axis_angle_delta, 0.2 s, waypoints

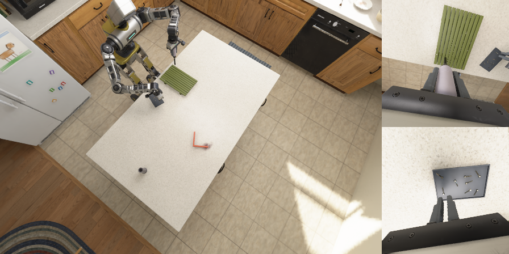R 508 -248 60, 1 4 -100, -96 29 1, 10. L 466 81 296, 1 0 -100, -7 -100 0, 34. Base. Camera 1066 -690 1364, -13 27 -95, 85 53 4

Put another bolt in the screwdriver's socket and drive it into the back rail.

right position: 0.2 -1.1 -3.0; rotation: -0.96 0.27 0.04 2.2
left position: 0.1 0.0 0.1; rotation: 0.12 0.99 0.09 0.4; gripper: 2.4
base: 0.0 0.0 0.0
